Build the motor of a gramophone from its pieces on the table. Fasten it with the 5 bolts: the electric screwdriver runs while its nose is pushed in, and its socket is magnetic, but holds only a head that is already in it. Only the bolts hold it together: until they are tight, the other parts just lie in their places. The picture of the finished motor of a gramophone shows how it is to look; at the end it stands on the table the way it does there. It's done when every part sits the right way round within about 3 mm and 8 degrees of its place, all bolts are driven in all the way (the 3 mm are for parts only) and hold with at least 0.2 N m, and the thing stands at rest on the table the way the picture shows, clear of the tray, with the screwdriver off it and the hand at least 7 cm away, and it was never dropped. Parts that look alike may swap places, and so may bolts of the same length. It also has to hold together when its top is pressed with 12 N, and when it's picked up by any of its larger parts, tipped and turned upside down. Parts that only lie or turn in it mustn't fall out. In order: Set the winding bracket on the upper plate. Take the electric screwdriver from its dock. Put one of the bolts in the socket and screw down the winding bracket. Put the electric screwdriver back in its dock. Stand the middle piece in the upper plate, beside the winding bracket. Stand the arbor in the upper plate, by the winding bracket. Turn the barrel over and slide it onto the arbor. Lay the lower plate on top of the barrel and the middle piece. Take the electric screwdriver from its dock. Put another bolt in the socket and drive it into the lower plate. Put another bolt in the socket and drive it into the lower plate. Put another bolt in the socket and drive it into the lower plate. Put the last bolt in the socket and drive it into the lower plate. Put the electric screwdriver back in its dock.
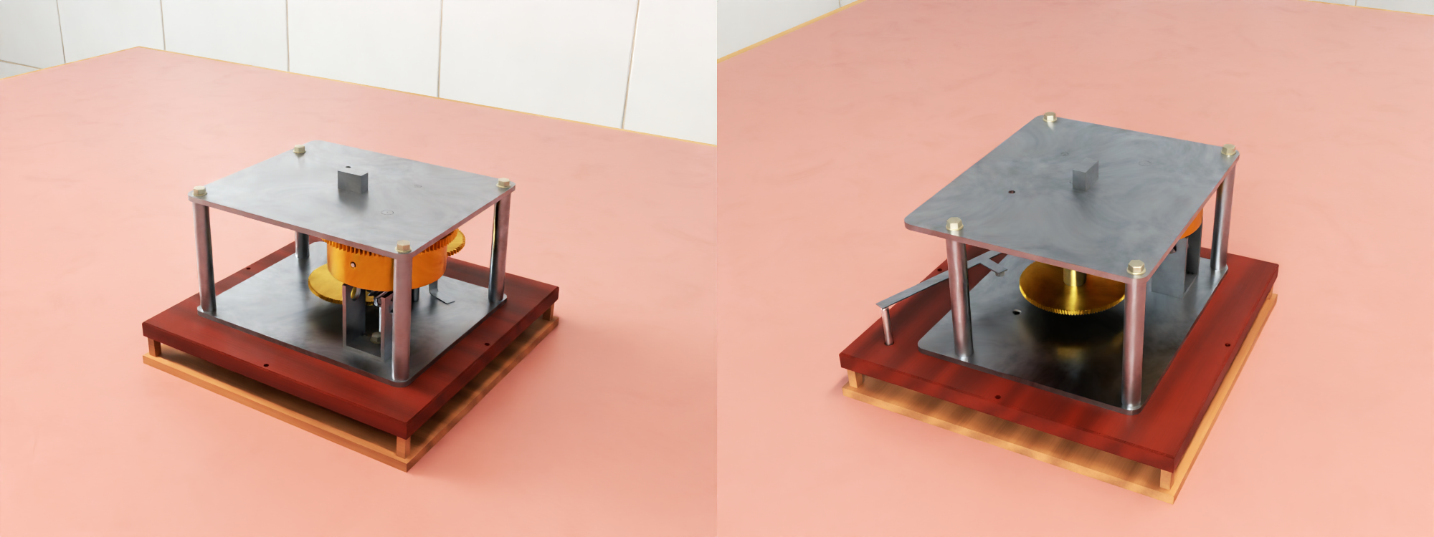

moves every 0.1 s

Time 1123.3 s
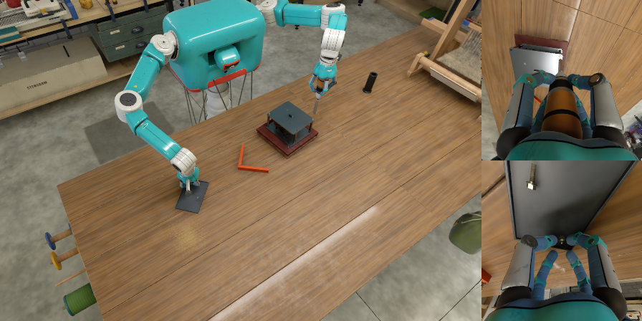C552 R452767429497596527423481560024t500481623i519500623m500519623r482500623e401695461 L583702494500600498600500506028t500521622i521500622m500479622r480500621e598664564

R499500501 Lt501479488m506531480
R499501502 Lt501479488m506531480r524501486
R499501502 Lt501479488m506531480r524501486
R499501502t500503500i497500500m500496500r504500500 Lt501479488m506531480r524501486
Rt500504500i496500500m500495500r505500500 Lt501479488m506531480r524501486
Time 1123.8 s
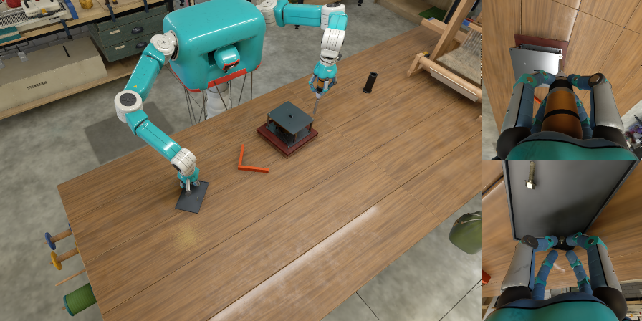C552 R452768429497596527423481560021t500483622i518500623m500518623r483500623e401696461 L583702494500600498600500506028t500521622i521500622m500479622r480500621e598664564

Rm500495500 Lt501479488m506531480r524501486
Rt500503501i496500501m500494500r505500500 Lt501479488m506531480r524501486
Rt500503501i496500501m500494500r505500500 Lt501479488i468501479m506531480r524501486
Rt500503501i496500501m500494500r505500500 Lt501479488i468501479m506531480r524501486
R499501501t500504500i495500500m500494499r505500500 Lt501479488i468501479m506531480r524501486
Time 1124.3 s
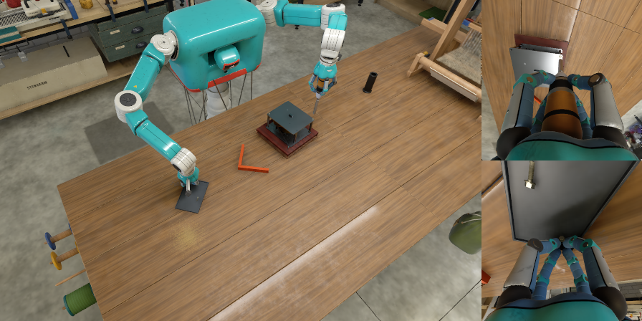C552 R452768429497596527423481560008t500489623i512500623m500510624r489500623e401696461 L583702494500600498600500506028t500521622i521500622m500479622r480500621e598664564

Rt500505500i495500500m500494500r506500500 Lt501479488i468501479m506531480r524501486
Rt500504500i495500500m500494500r506500500 Lt501479488i468501479m506531480r524501486
Rt500504500i495500500r506500499 Lt501479488i468501479m506531480r524501486
R499501502t500505500i494500500 Lt501479488i468501479m506531480r524501486
Rt500510495i486500492m500483490r517500490 Lt501479488i468501479m506531480r524501486
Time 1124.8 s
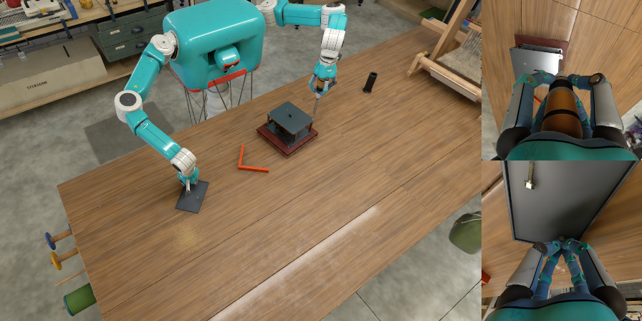C552 R452768429497596527423481560000t500493624i507500625m500507625r492500625e401696461 L583702494500600498600500506028t500521622i521500622m500479622r480500621e598664564

Rt500519487i473500480m500470478r530500478 Lt501479488i468501479m505531480r524501486
Rt500525480i466500469m500463467r537500467 Lt501479488i468501479m505531480r524501486
Rm500459470r538500469 Lt501479488i468501479m505531480r524501486
Rt500523482e500506501 Lt501479488i468501479m505531480r524501486
Ri467500471m500460469 Lt501479488i468501479m505531480r524501486
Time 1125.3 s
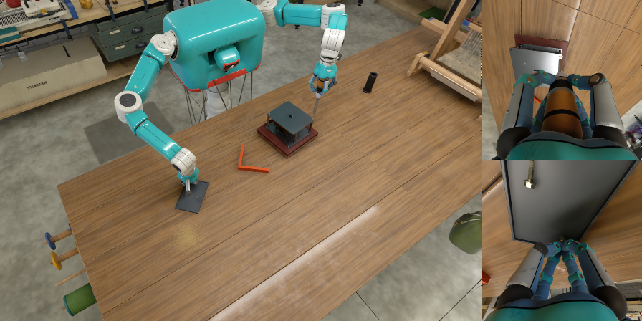C552 R452768429497596527423481560000t500495623i505500623m500504627r494500625e401696461 L583702494500600498600500506028t500521622i521500622m500479622r480500621e598664564

Rm500460466r538500468 Lt501479488i468501479m505531480r524501486
Rr538500467 Lt501479488i468501479m505531480r524501486
Lt501479488i468501479m505531480r524501486
Lt501479488i468501479m505531480r524501486
Lt501479488i468501479m505531480r524501486
Lt501479488i468501479m505531480r524501486
Lt501479488i468501479m505531480r524501486
Lt501479488i468501479m505531480r524501486
Lt501479488i468501479m505530480r524501486
Lt501479488i468501479m505530480r524501486
Lt501479488i468501479m505530480r524501486
Lt501479488i468501479m505530480r524501486
Lt501479488i468501479m505530481r524501487
Lt501479488i468501479m505530481r524501487
Lt501479488i468501479m505530481r524501487
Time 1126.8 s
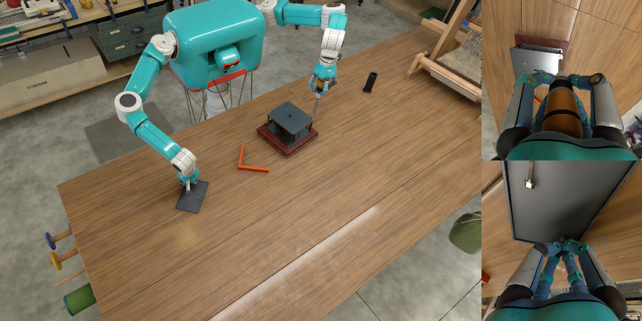C552 R452768429497596527423481560000t500495623i505500623m500504627r494500626e401697461 L583702494500600498600500506028t500521622i521500622m500479622r480500621e598664564

Lt501479488i468501479m505530481r525501486
Lt501479488i468501479m505530481r525501486
Lt501479488i468501479m505530481r525501486
Lt501479488i468501479m505530481r524501486
Lt501479488i468501479m505530481r525501486
Lt501479488i468501479m505530481r525501486
Lt501479488i468501479m505530481r525501486
Lt501479488i468501479m505530481r525501486
Lt501479488i468501479m505530481r525501486
Lt501479488i468501479m505530481r525501486
Lt501479488i468501479m505530481r525501486
Lt501479488i468501479m505530481r525501486
Lt501479488i468501479m505530481r525501486
Lt501479488i468501479m505530481r525501486
Lt501479488i468501479m505530481r525501486
Lt501479488i468501479m505530481r525501486
Lt501479488i468501479m505530481r525501486
Lt501479488i468501479m505530481r525501486
Lt501479488i468501479m505530481r525501486
Lt501478488i468501479m505530481r525501486
Lt501478488i468501479m505530481r525501486
Lt501478488i468501479m505530481r525501486
Lt501479488i468501479m505530481r525501486
Lt501479488i468501479m505530481r525501486
Lt501478488i468501479m505530481r525501486
Lt501478488i468501479m505530481r525501486
Lt501478488i468501479m505530481r525501486
Lt501478488i468501479m505530481r525501486
R499499501 Lt501478487i468501479m505530481r525501485
R499490501 Lt501478487i468501479m505530481r525501485
R500480501500496499500 L497498501500501500500t501478487i468501479m505530481r525501485
R504475503501485494500 L490497500498503501500t501478487i468501479m505530481r525501485
R508478506502474490500 L481496499495506502500t501478487i468501479m505530481r525501485
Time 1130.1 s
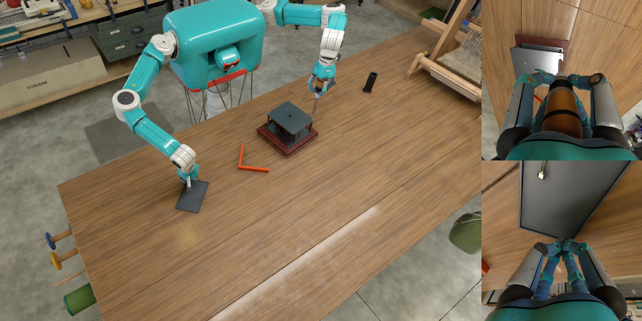C552 R453762430498596527416483552000t500495623i505500623m500504627r494500626e400694461 L581702493500600497600501504028t500521622i521500622m500479622r480500622e598664564

R516486510502468488500 L472498499492510503500t501478487i468501479m505530481r525501485
R522493515502466486500 L466500500491512504500t501478487i468501479m505530481r525501485
R524495518501466486500 L464499501490512504500t501478487i468501479m505530481r525501485
R524496517500465486500 L462498500489512504500t501478487i468501479m505530481r525501485
R525496516500465485500 L462499498489513503500t501478487i468501479m505530481r525501485
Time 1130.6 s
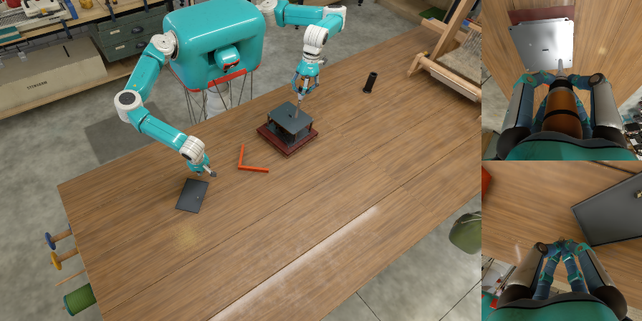C552 R465757437504595530401507490000t500495623i505500623m500504627r494500626e403695461 L563702493490598480598506482028t500521622i521500622m500479622r480500622e600666566

R525496516500466485500 L462500497489513502500t501478487i468501479m505530481r525501485
R524497516499466485500 L462501496488513502500t501478487i468501479m505530481r525501485
R524496516499466484500 L462501497488512502500t501478487i468501479m505530481r525501485
R525496516499466484500 L463501497488512501500t501478487i468501479m505530481r525501485
R525495515498466484500 L463503497487512501500t501478487i468501479m505530481r525501485
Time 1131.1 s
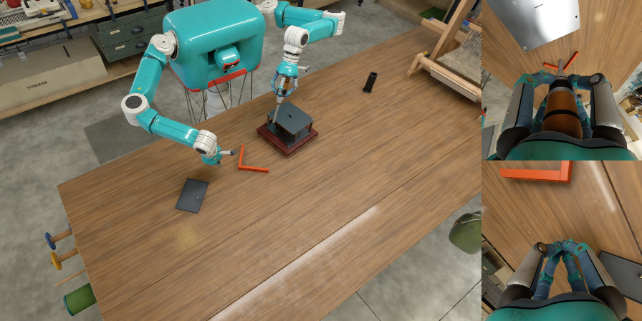C552 R479756446511594533433532432000t500495623i505500623m500504627r494500626e408699460 L542704490480591463591502458028t500521622i521500622m500479622r480500621e599670563

R526495515497466484500 L462506497487512500500t501478487i468501479m505530481r525501485
R526495516496466484500 L463510497487512499500t501478487i468501479m505530481r525501485
R525495516496467484500 L464518498487511499500t501478487i468501479m505530481r525501485
R524495516496468484500 L467525499487510499500t501478487i468501479m505530481r525501485
R524496516496469484500 L472529497489509499500t501478487i468501479m505530481r525501485
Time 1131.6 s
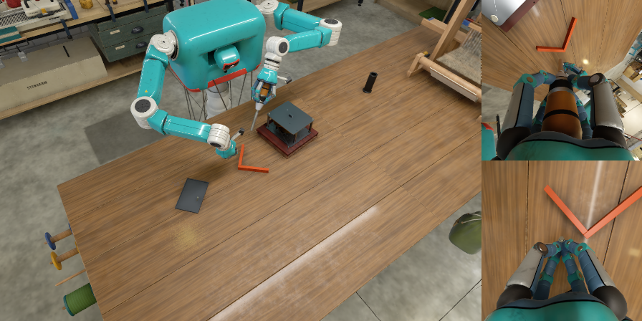C552 R492754453516592535491537407000t500495623i505500623m500504627r494500626e416702460 L523711488472581448581490442028t500520622i521500622m500479622r480500621e596679558

R521496514496473486500 L478528494491507499500t501479487i468501479m505530481r525501485
R515497510497481490500 L486521493495503500500t501479487i468501479m505530481r525501485
R509498506498488494500 L494511494t501479487i468501479m505530481r525501485
R504498503 L499503497t501479488i468501479m505530481r525501485
Lt501479488i468501479m505530481r525501485
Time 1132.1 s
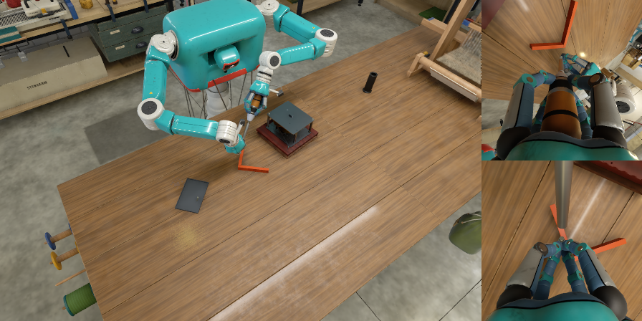C552 R501753458520591537533529410000t500495623i505500623m500504627r494500626e421704460 L515723484468575442576483437028t500520621i521500622m500479622r480500621e593687554

R499498501500500500500 Lt501479488i468501479m505530481r525501485
Lt501479488i468501479m505530481r525501485
Lt501479488i468501479m505530481r525501485
Lt501479488i468501479m505530481r525501485
Lt501479488i468501479m505530481r525501485
Lt501479488i468501479m505530481r525501485
Lt501479488i468501479m505530481r525501485
Lt501479488i468501479m505530481r525501485
Lt501479488i468501479m505530481r525501485
Lt501479488i468501479m505530481r525501485
Lt501479488i468501479m505530481r525501485
Lt501479488i468501479m505530481r525501485
L499498501t501479488i468501479m505530481r525501485
Lt501479488i468501479m505530481r525501485
Lt501479488i468501479m505530481r525501485
Lt501479488i468501479m505530481r525501485
Lt501479488i468501479m505530481r525502485
Lt501479488i468501479m505530481r525502485
Lt501479488i468501479m505530481r525502485
Lt501479488i468501479m505530481r525502485
Lt501479488i468501479m505530481r525502485
Lt501479488i468501479m505530481r525502485
Lt501479488i468501479m505530481r525502485
Lt501479488i468501479m505530481r525502485
Lt501479488i468501479m505530481r525502485
Lt501479488i468501479m505530481r525502485
Lt501479488i468501479m505530481r525502485
Lt501479488i468501479m505530481r525502485
Lt501479488i468501479m505530481r525502485
Lt501479488i468501479m505530481r525502485
Lt501479488i468501479m505530481r525502485
Lt501479488i468501479m505530481r525502485
Lt501479488i468501479m505530481r525502485
Lt501479488i468501479m505530481r525502485
Lt501479488i468501479m505530481r525502485
Lt501479488i468501479m505530481r525502485
Lt501479488i468501479m505530481r525502485
Lt501479488i468501479m505530481r525502485
Lt501479488i468501479m505530481r525502485
Lt501479488i468501479m505530481r525502485
Lt501479488i468501480m505530481r525502485
Lt501479488i468501480m505530481r525502485
Lt501479488i468501479m505530481r525502485
Lt501479488i468501479m505530481r525502485
Lt501479488i468501479m505530481r525502485
Lt501479488i468501479m505530481r525502485
Lt501479488i468501479m505530481r525502485
Lt501479488i468501479m505530481r525502485
Lt501479488i468501479m505530481r525502485
Lt501479488i468501479m504530481r525502485
Lt501479488i468501479m504530481r525502485
Lt501479488i468501479m504530481r525502485
Lt501479488i468502479m504530481r525502485
Lt501479488i468502479m504530481r525502485
Lt501479488i468502479m504530481r525502485
Lt501479488i468502479m504530481r525502485
Lt501479488i468502479m504530481r525502485
Lt501479488i468502479m504530481r525502485
Lt501479488i468502479m504530481r525502485
Lt501479488i468502479m504530481r525502485
Lt501479488i468502479m504530481r525502485
Lt501479488i468502479m504530481r525502485
Lt501479488i468502479m504530481r525502485
Lt501479488i468502479m504530481r525502485
Lt501479488i468502479m504530481r525502485
Lt501479488i468502479m504530481r525502485
Lt501479488i468502479m504530481r525502485
Lt501479488i468502479m504530481r525502485
Lt501479488i468502479m504530481r525502485
Lt501479488i468502479m504530481r525502485
Lt501479488i468502479m504530481r525502485
Lt501479488i468502479m504530481r525502485
Lt501479488i468502479m504530481r525502485
Lt501479488i468502479m504530481r525502485
Lt501479488i468502479m504530481r525502485
Lt501479488i468502479m504530481r525502485
Lt501479488i468502479m504530481r525502485
Lt501479488i468502479m504530481r525502485
Lt501479488i468502479m504530481r525502485
Lt501479488i468502479m504530481r525502485
Lt501479488i468502479m504530481r525502485
Lt501479488i468502479m504530481r525502485
Lt501479488i468502479m504530481r525502485
Lt501479488i468502479m504530481r525502485
Lt501479488i468502479m504530481r525502485
Lt501479488i468502479m504530481r525502485
Lt501479488i468502479m504530481r525502485
Lt501479488i468502479m504530481r525502485
Lt501479488i468502479m504530481r525502485
Lt501479488i468502479m504530481r525502485
Lt501479488i468502479m504530481r526502485
Lt501479488i468502479m504530481r526502485
Lt501479488i468502479m504530481r525502485
Lt501479488i468502479m504530481r525502485
Lt501479488i468502479m504530481r525502485
Lt501479488i468502479m504530481r526502485
Lt501479488i468502479m504530481r526502485
L499499500t501479488i468502479m504530481r526502485
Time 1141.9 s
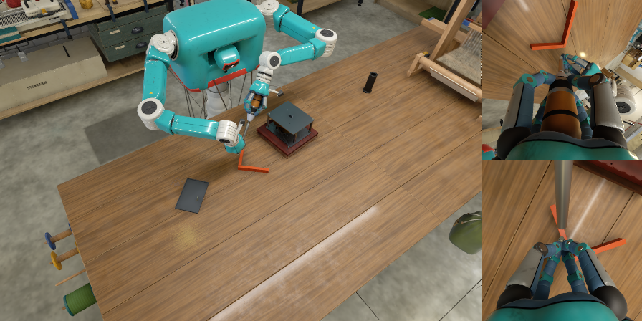C552 R501753458520591537533529410000t500495623i505500623m500504627r494500626e421704460 L515723484468575442576484437028t500520621i521500622m500479622r480500621e593687554

L498503494501501500500t501479488i468502479m504530481r526502485
L497507490502501500500t501479488i468502479m504530481r526502485
L497506492t501479488i468502479m504530481r526502485
L497503496t501479488i468502479m504530481r526502485
Lt501479488i468502479m504530481r526502485
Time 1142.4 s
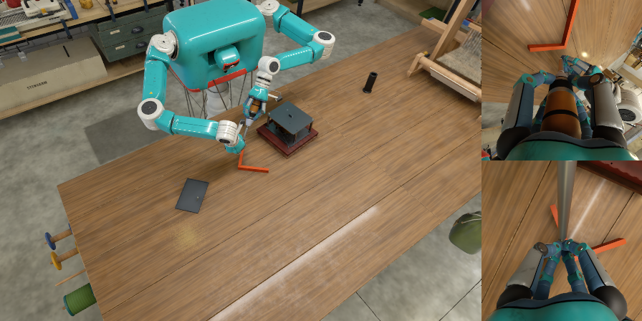C552 R501753458520591537533529410000t500495623i505500623m500504627r494500626e421704460 L514726480468576444575485436028t500520622i521500622m500479622r480500621e590689552

Lt501479488i468502479m504530481r526502485
L500498501t501479488i468502479m504530481r526502485
Lt501479488i468502479m504530481r526502485
Lt501479488i468502479m504530481r526502485
Lt501479488i468502479m504530481r526502485
Lt501479488i468502479m504530481r526502485
Lt501479488i468502479m504530481r526502485
Lt501479488i468502479m504530481r526502485
Lt501479488i468502479m504530481r526502485
Lt501479488i468502479m504530481r526502485
Lt501479488i468502479m504530481r526502485
L499498501t501479488i468502479m504530481r526502485
L498498501t501479488i468502479m504530481r526502485
L497499501t501479488i468502479m504530481r526502485
L498500501t501479488i468502479m504530481r526502485
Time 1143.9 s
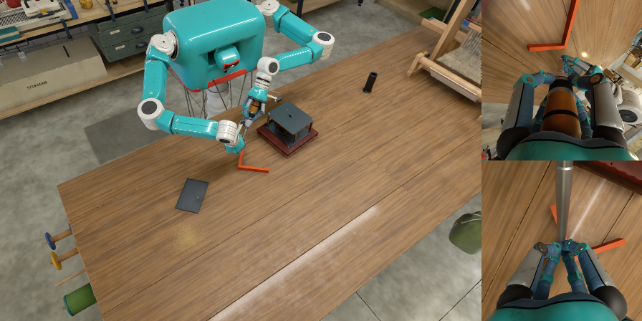C552 R501753458520591537533529410000t500495623i505500623m500504627r494500626e421704460 L513727480468576444575485436028t500520621i521500622m500479622r480500621e590689552

L499500500499503498500t501479488i468502479m504530481r526502485
L500499501497508494500t501479488i468502479m504530481r526502485e501493500
L500498501495512491500t501479488i468502479m504530481r526502485
L499497502495514490500t501479488i468502479m504530481r526502485
L498497502495514490500t501479488i468502479m504530481r526502485
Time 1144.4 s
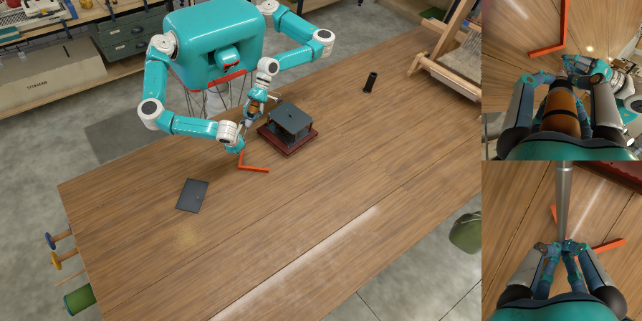C552 R501753458520591537533529410000t500495623i505500623m500504627r494500626e421704460 L513727480467576444559470425028t500520621i521500622m500479622r480500621e590686552

L498497501494514490500t501479488i468502479m504530481r526502485
L498497500494514490500t501479488i468502479m504530481r526502485
L499497499494514490500t501479489i468502480m504530481r526502485
L500497500494514490500t501479489i468502480m504530481r526502485
L502498501495513490500t501479488i468502479m504530481r526502485e500490500
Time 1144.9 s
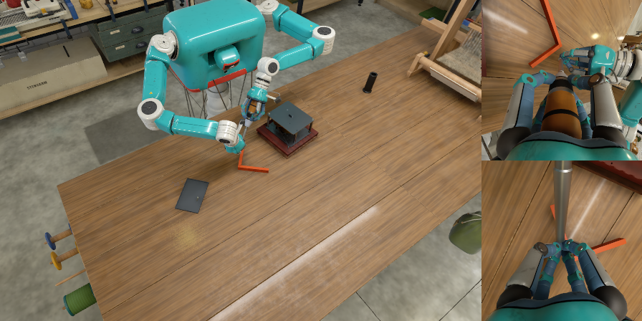C552 R501753458520591537533529410000t500495623i505500623m500504627r494500626e421704460 L513727480467576444530453417028t500520622i521500622m500479622r480500621e590683551

Re500498500 L502499501494515488500t501479488i468502479m504530481r526502485
L500499501492520485500t501479488i468502479m504530481r526502485
L498498502491523483500t501479488i468502479m504530481r526502485
L498499502490524483500t501479488i469502479m504530481r526502485
L499498501490524483500t501479488i469502479m504530481r526502484
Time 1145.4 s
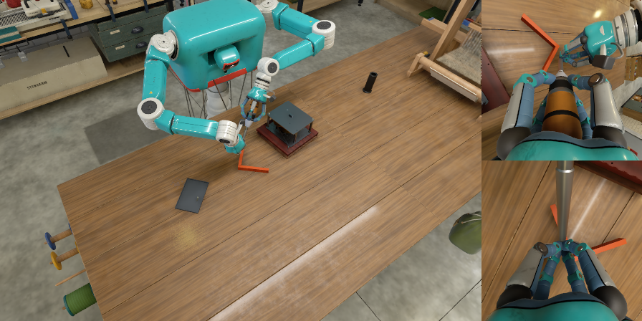C552 R501753458520591537533529410000t500495623i505500623m500504627r494500626e421703460 L513727480467577445481437424028t500520622i521500621m500479622r480500621e589677551

L500498501490524482500t501479488i469502479m504530481r526502484
L500498502490524482500t501479488i469502480m504530481r526502485
L499498502490525482500t501479488i469502480m504530481r526502485e497485500
L500498501490525482500t501479488i469502480m504530481r526502485
L500497501490524482500t501479488i469502480m504530481r526502485
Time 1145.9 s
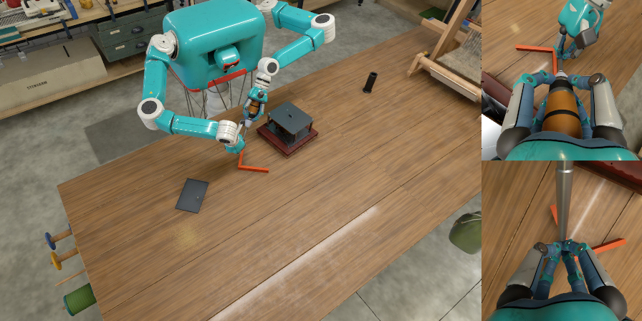C552 R501753458520591537533529410000t500495623i505500623m500504627r494500626e421703460 L513727480468577445431441458028t500520622i521500621m500479622r480500622e587670551

L500497501490524482500t501479488i469502480m504530481r526502484
L499498501490524482500t501479488i469502480m504530481r526502484
L499498501492520485500t501479488i469502480m504530481r526502484
L499498501496511492500t501479488i469502480m504530481r526502484
Lt501479488i469502480m504530481r526502484
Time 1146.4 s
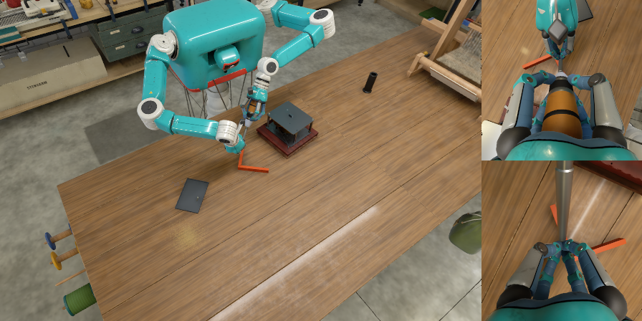C552 R501753458520591537533529410000t500495623i505500623m500504627r494500626e421703460 L513728480468577445410458492028t500520622i521500621m500479622r480500621e586665551

Lt501479488i469502480m504530481r526502484
Lt501479488i469502480m504530481r526502484
Lt501479488i469502480m504530481r526502484
Lt501479488i469502480m504530481r526502484
Lt501479488i469502480m504530481r526502484
Lt501479488i469502480m504530481r526502484
Lt501479488i469502480m504530481r526502484
L500498501501497502500t501479488i469502480m504530481r526502484
L501499500503491507500t501479488i469502480m504530481r526502484e501502501
L501499501505487510500t501479488i469502480m504530481r526502484
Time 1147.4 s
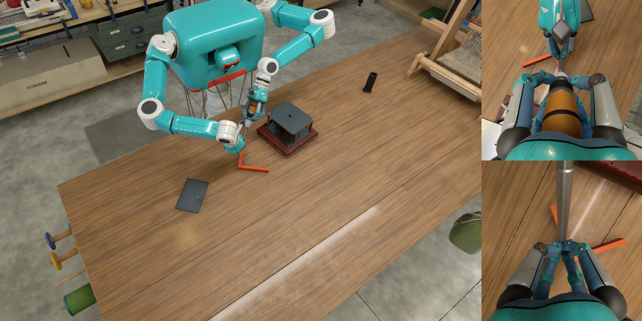C552 R501753458520591537533529410000t500495623i505500623m500504627r494500626e421704460 L513728480468577445412455488028t500520622i521500621m500479622r480500621e586665551

L500499502505486510500t501479488i469502480m504530481r526502484
L498497502505486510500t501479488i469502480m504530481r526502484
R499498501 L497497502506486510500t501479488i469502480m504530481r526502484
L497496501506487510500t501479488i469502480m504530481r526502484
L497497500505487510500t501479488i469502480m504530481r526502484
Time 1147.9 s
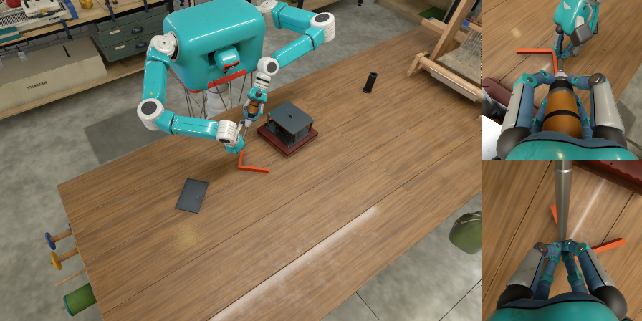C552 R501753458520591537533529410000t500495623i505500623m500504627r494500626e421704460 L513727481468577445429442460028t500520622i521500621m500479622r480500621e587669551

L498497499505486510500t501479488i469502480m504530481r526502484
L500497499506486510500t501479488i469502480m504530481r526502484
L501497500505486510500t501479488i469502480m504530481r526502484
L502498500505486510500t501479488i469502480m504530481r526502484
L502498501506484512500t501479488i469502480m504530481r526502484
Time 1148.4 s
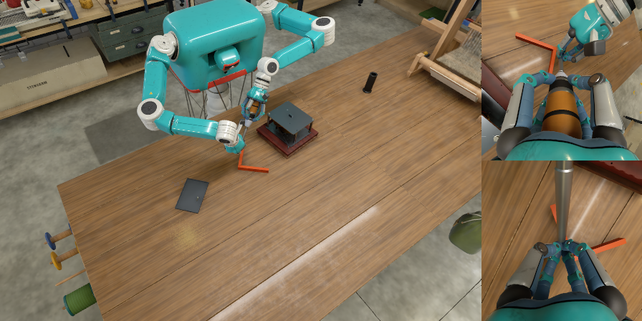C552 R501753458520591537533529410000t500495623i505500623m500504627r494500626e421704460 L513727480467577445458436436028t500520622i521500621m500479622r480500621e588673551

L500499502509479515500t501479488i469502480m504530481r526502484
L498498502510475518500t501479488i469502480m504530481r526502484e501510499
Re500498501 L498498501510474519500t501479488i469502480m504530481r526502484
L499497500510474519500t501479488i469502480m504530481r526502484
L499496501510474519500t501479488i469502480m504530481r526502484
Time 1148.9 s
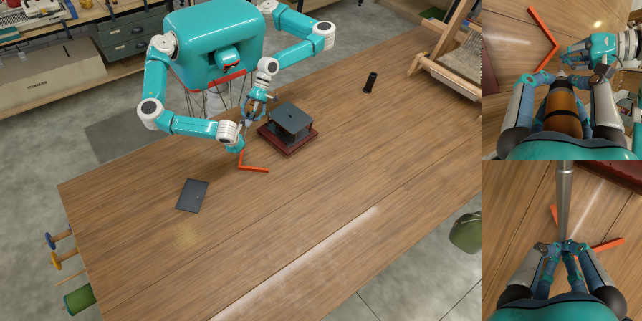C552 R501752458520591537534529410000t500495623i505500623m500504627r494500626e421703460 L513726480467576444513445417028t500520622i521500621m500479622r480500621e589678551

L500500502511474519500t501479488i469502480m504530481r526502484
L500498500510474519500t501479488i469502480m503530481r526502484
L499498501510474519500t501479488i469502480m503530481r526502484
L498497502511474519500t501479488i469502480m503530481r526502484
L499497501508480515500t501479488i469502480m503530481r526502484
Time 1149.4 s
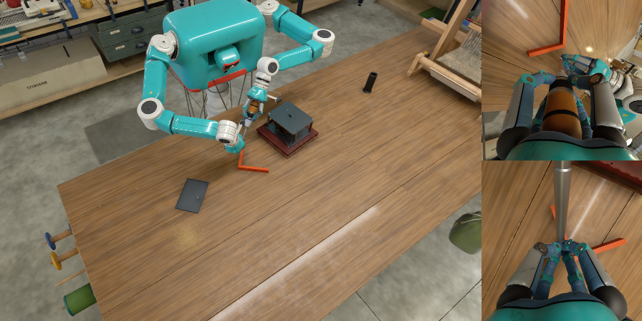C552 R501753458520591537533529410000t500495623i505500623m500504627r494500626e421703460 L513727480467576444567477430028t500520622i521500621m500479622r480500621e589687551

L500498501503491507500t501479488i469502480m503530481r526502484
Lt501479488i469502480m503530481r526502484
L499498501500500500500t501479488i469502480m503530481r526502484
L499498501t501479488i469502480m503530481r526502484
Lt501479488i469502481m503530482r526502484
Lt501479488i469502481m503530482r526502484
Lt501479488i469502480m503530481r526502484
Lt501479488i469502480m503530481r526502484
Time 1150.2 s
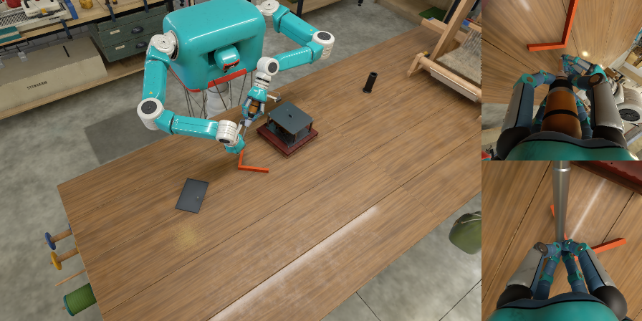C552 R501753458520591537533529410000t500495623i505500623m500504627r494500626e421703460 L513727480467576444574484435028t500520622i521500622m500479622r480500621e589689551

Lt501479488i469502480m503530481r526502484
L502492505t501479488i469502480m503530481r526502484
L506485509i469502480m503530481r526502484
R500499501 L508482511i469502480m503530481r526502484
L507483511i469502480m503530481r526502484
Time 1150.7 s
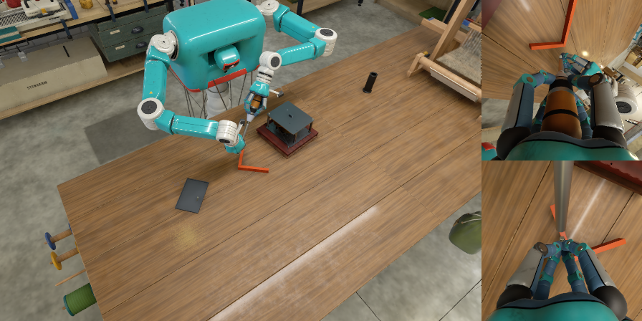C552 R501753458520591537534529410000t500495623i505500623m500504627r494500626e421703460 L515723483467576444574484435028t500520622i521500622m500479622r480500621e592686554

L504488508i469502480m503530481r526502484
Li469502480m503530481r526502484
Li469502480m503530481r526502484
Li469502480m503530481r526502484
Li469502480m503530481r526502484
Li469502480m503530481r526502484
Li469502480m503530481r526502484
Li469502480m503530481r526502484
Li469502480m503530481r526502484
Li469502480m503530481r526502484
Li469502480m503530481r526502484
Li469502480m503530481r526502484
Li469502480m503530481r526502484
Li469502480m503530481r526502484
Li469502480m503530481r526502484
Li469502480m503530481r526502484
Li469502480m503530481r526502484
Li469502480m503530481r526502484
Li469502480m503530481r526502484
Li469502480m503530481r526502484
Li469502480m503530481r526502484
Li469502480m503530481r526503484
Li469502480m503530481r526503484
Li469502480m503530481r526503484
Li469502480m503530481r526503484
Li469502480m503530481r526503484
Li469502480m503530481r526503484
Li469502480m503530481r526503484
Li469502480m503530481r526503484
Li469502480m503530481r526503484
Li469502480m503530481r526503484
Li469502480m503530481r526503484
Li469502480m503530481r526503484
Li469502480m503530481r526503484
Li469502480m503530481r526503484
Li469502480m503530481r526503484
Li469502480m503530481r526503484
Li469502480m503530481r526503484
Li469503480m503530481r526503484
Li469503480m503530481r526503484
Li469503480m503530481r526503484
Li469503480m503530481r526503484
Li469503480m503530481r526503484
Li469503480m503530481r526503484
Li469503480m503530481r526503484
Li469503480m503530481r526503484
Li469503480m503530481r526503484
Li469503480m503530481r526503484
Li469503480m503530481r526503484
Li469503480m503530481r526503484
Li469503480m503530481r526503484
Li469503480m503530481r526503484
Li469503480m503530481r526503484
Li469503480m503530481r526503484
Li469503480m503530481r526503484
Li469503480m503530481r526503484
Li469503480m503530481r526503484
Li469503481m503530482r526503485
Li469503481m503530482r526503485
Li469503480m503530481r526503484
Li469503480m503530481r526503484
Li469503480m503530481r526503484
Li469503480m503530481r526503484
Li469503480m503530481r526503484
Li469503480m503530481r526503484
Li469503480m503529481r526503484
Li469503480m503529481r526503484
Li469503480m503530481r526503484
Li469503480m503529482r526503484
Li469503480m503529482r526503484
Li469503480m503529482r526503484
Li469503480m503529482r526503484
Li469503480m503529482r526503484
Li469503480m503529482r526503484
Li469503480m503529482r526503484
Lt501478487i469503480m503529482r526503484
Li469503480m503529482r526503484
Li469503480m503529482r526503484
Li469503480m503529482r526503485
Li469503480m503529482r526503485
Li469503480m503529482r526503484
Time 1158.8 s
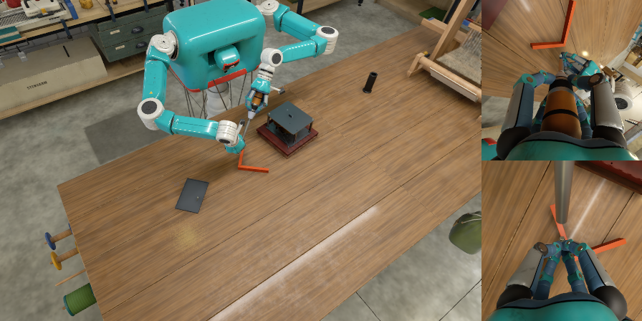C552 R501753458520591537533529410000t500495623i505500623m500504627r494500626e421704460 L516720485467576444574484435028t500520622i521500622m500479622r480500621e593685555

Li469503480m503529482r526503484
Li469503480m503529482r526503485
Li469503480m503529482r526503485
Li469503480m503529482r526503485
Li469503480m503529482r526503484
Li469503480m503529482r526503484
Li469503480m503529482r526503485
Li469503480m503529482r526503485
Li469503480m503529482r526503485
Li469503480m503529482r526503484
Li469503480m503529482r526503484
Li469503480m503529482r526503485
Li469503480m503529482r526503485
Li469503480m503529482r526503485
Li469503480m503529482r526503484
Li469503480m503529482r526503484
Li469503480m503529482r526503485
Li469503480m503529482r526503485
Li469503480m503529482r526503485
L500501499i469503480m503529482r526503484
L501506496500501502500i469503480m503529482r526503484
L501511493500502503500i469503480m503529482r526503485
L501513492499502503500i469503480m503529482r526503485
L499511494499502503500i469503480m503529482r526503485e500509500
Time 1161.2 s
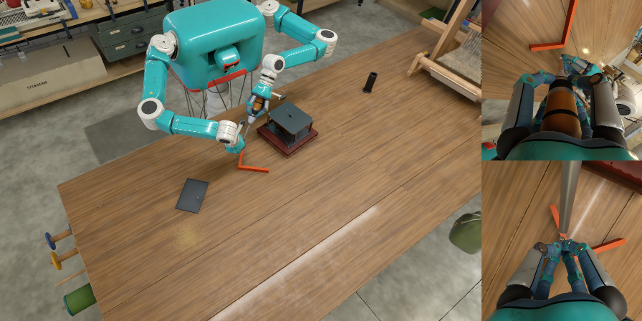C552 R501753458520591537533529410000t500495623i505500623m500504627r494500626e421704460 L517725481463575444573486433028t500520622i521500622m500479622r480500621e593689555

L498507497i469503480m503529482r526503485
R499497501 L498502498i469503480m503529482r526503485
Li469503480m503529482r526503485
Li469503480m503529482r526503485
Li469503480m503529482r526503485
Li469503480m503529482r526503485
Li469503480m503529482r526503485
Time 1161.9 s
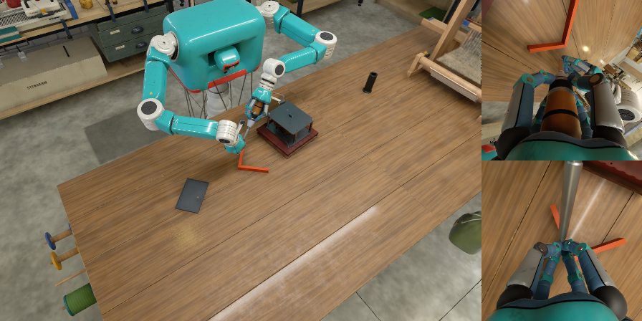C552 R501753458520591537533529410000t500495623i505500623m500504627r494500626e421704460 L516728480462574445573487432028t500520622i521500622m500479622r480500621e593691555

Li469503480m503529482r526503485
Li469503480m503529482r526503485
Li469503480m503529482r526503485
Li469503480m503529482r526503485
L499498500i469503480m503529482r526503485
L499499499i469503480m503529482r526503485
L498499499i469503480m503529482r526503485
L498500499i469503480m503529482r526503485
L499500499498503497500i469503480m503529482r526503484
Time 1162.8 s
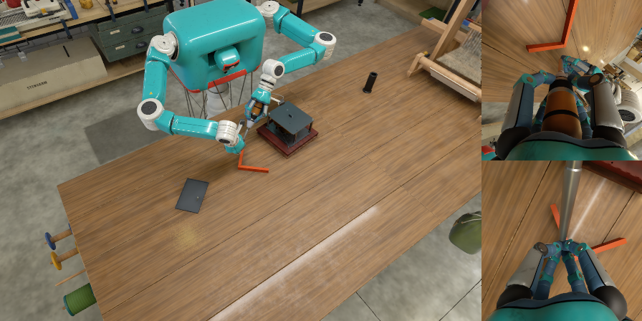C552 R501753458520591537533529410000t500495623i505500623m500504627r494500626e421704460 L515728479462574445572486432028t500520622i521500622m500479622r480500621e592691554

L500501500495509493500i469503480m503529482r526503484
L500500501494513490500i469503480m503529482r526503485
L498500501493514490500i469503480m503529482r526503485
L497499501493514490500i469503480m503529482r526503485
L498498501493513489500i469503480m503529482r526503485
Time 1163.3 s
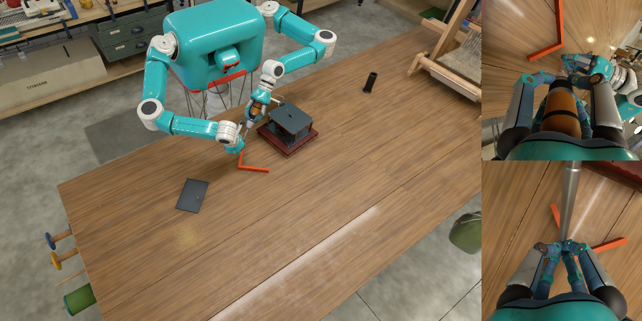C552 R501753458520591537533529410000t500495623i505500623m500504627r494500626e421704460 L515729479462574445550466420028t500520622i521500622m500479622r480500621e592689554

L499497499493513489500i469503480m503529482r526503485e498489498
L499498498493514490500i469503480m503529482r526503485
L500498499493514490500i469503480m503529482r526503485
L501500500493514490500i469503480m503529482r526503484
L500499500492517488500i469503480m503529482r526503484
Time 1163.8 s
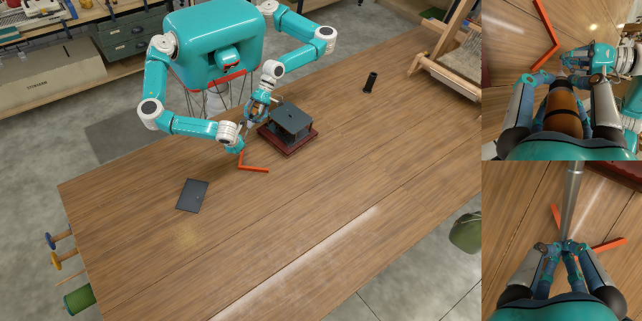C552 R501753458520591537533529410000t500495623i505500623m500504627r494500626e421704460 L515728479461574445520448417028t500520622i521500622m500479622r480500621e592684554

L499500501490520484500i469503480m503529482r526503484
L498500502488523482500i469503480m503529482r526503484
L498499502488524482500i469503480m503529482r526503485e498487499
L499499502488524482500i469503480m503529482r526503485
L500499502488523482500i469503480m503529482r526503485
